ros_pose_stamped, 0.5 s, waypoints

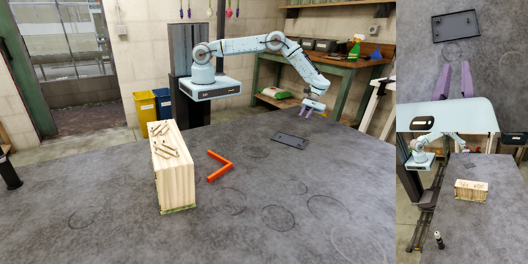R 587 301 77, 27 -75 -60, -90 -42 12, 20. Base. Camera 1268 -566 521, -81 35 -48, 41 91 -2
pose: {position: {x: 0.5871, y: 0.3013, z: 0.0772}, orientation: {x: 0.769, y: -0.458, z: 0.345, w: 0.283}}
gripper: {position: 0.0201}
base: {forward: 0.0000, left: 0.0000, turn_left: 0.000}

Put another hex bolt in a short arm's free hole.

pose: {position: {x: 0.6259, y: 0.2551, z: 0.0677}, orientation: {x: 0.642, y: -0.711, z: 0.176, w: 0.226}}
base: {forward: -0.0001, left: 0.0000, turn_left: 0.000}
